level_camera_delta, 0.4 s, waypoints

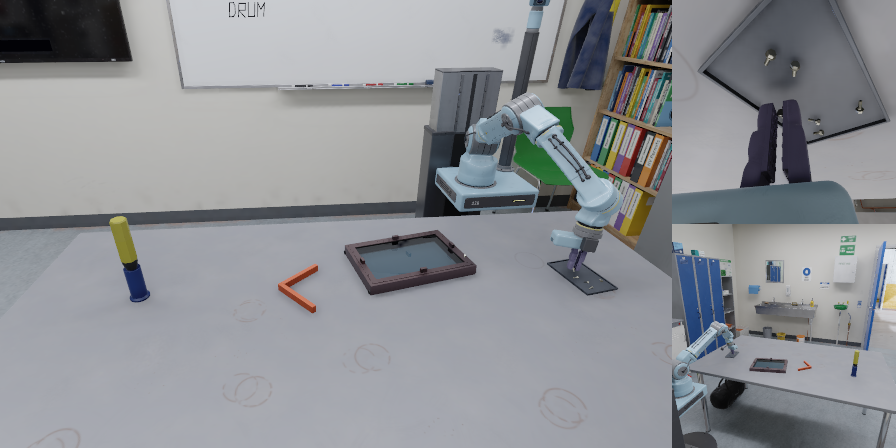R 652 624 912, -10 99 -12, 98 8 -21, 6. Base. Camera 1414, 0 48 88, 100 0 0

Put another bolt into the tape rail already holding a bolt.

R424486536527462531499 B500500500
